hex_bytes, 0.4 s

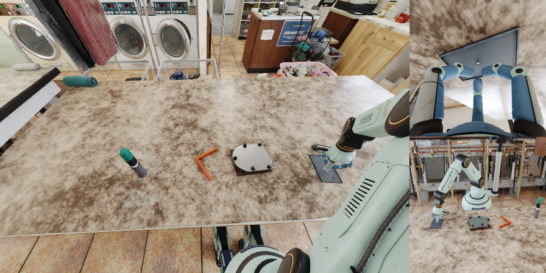R 598 604 293, 21 97 -10, 80 -11 59, 16, tips 0 -16 133, 14 8 133, -13 8 132. Base. Camera 639, 0 78 62, 100 0 0

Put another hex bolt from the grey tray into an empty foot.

7F88138017AA7507F7E39800800800800800800800800800800800800
